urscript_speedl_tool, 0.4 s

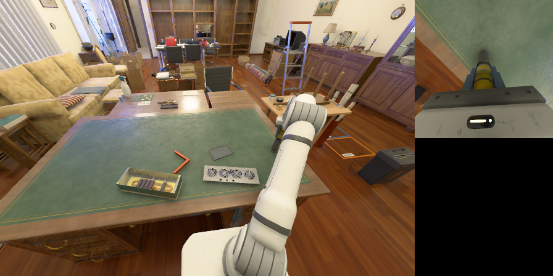R 464 573 669, -1 100 1, -93 -1 36, 33. Base. Camera 709, 0 66 75, 100 0 0

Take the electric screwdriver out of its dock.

speedl(in_tool([-0.002, -0.002, -0.077, 0.00, 0.00, 0.00]), a=5)
rq_move(255)
set_base([0.000, 0.000, 0.000])
